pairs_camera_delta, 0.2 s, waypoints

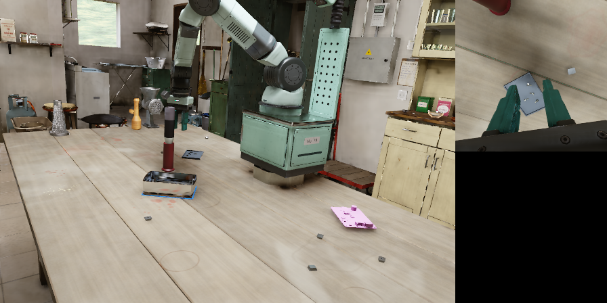R -194 -100 1368, -7 96 26, -92 -16 36, 34. Camera 420, 8 -96 -27

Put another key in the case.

position x=-37 y=+5 z=+37 rotation rx=+0.2 ry=+1.3 rz=+0.9 grip=+3
